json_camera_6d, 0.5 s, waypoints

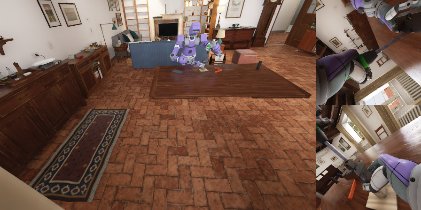R 688 -615 1984, 97 9 22, 13 58 -81, 30, tips 15 24 124, 21 69 125, 4 69 125, -13 69 122. L 699 -744 1799, -8 69 -72, 98 -6 -17, 0, tips 14 -40 123, 18 -47 124, 7 -40 76, -10 -39 73. Base. Camera 1571, -5 -80 -59
{"right": {"position": [0.688, -0.615, 1.984], "rotation": [0.201, -0.811, -0.550, 0.132, 0.578, -0.805], "gripper": 0.030, "thumb": [0.015, 0.024, 0.124], "index": [0.021, 0.069, 0.125], "middle": [0.004, 0.069, 0.125], "ring": [-0.013, 0.069, 0.122]}, "left": {"position": [0.699, -0.744, 1.799], "rotation": [0.161, 0.723, 0.671, 0.984, -0.062, -0.168], "gripper": 0.000, "thumb": [0.014, -0.040, 0.123], "index": [0.018, -0.047, 0.124], "middle": [0.007, -0.040, 0.076], "ring": [-0.010, -0.039, 0.073]}, "base": [0.000, 0.000, 0.000]}

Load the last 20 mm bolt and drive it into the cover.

{"right": {"position": [0.687, -0.613, 1.986], "rotation": [0.205, -0.809, -0.552, 0.133, 0.581, -0.803], "gripper": 0.015, "thumb": [0.014, 0.040, 0.120], "index": [0.021, 0.062, 0.124], "middle": [0.004, 0.067, 0.124], "ring": [-0.012, 0.067, 0.122]}, "left": {"position": [0.699, -0.742, 1.796], "rotation": [0.160, 0.717, 0.678, 0.984, -0.060, -0.169], "gripper": 0.000, "thumb": [0.022, -0.065, 0.111], "index": [0.023, -0.023, 0.111], "middle": [0.007, -0.041, 0.071], "ring": [-0.010, -0.041, 0.066]}, "base": [0.000, 0.000, 0.000]}
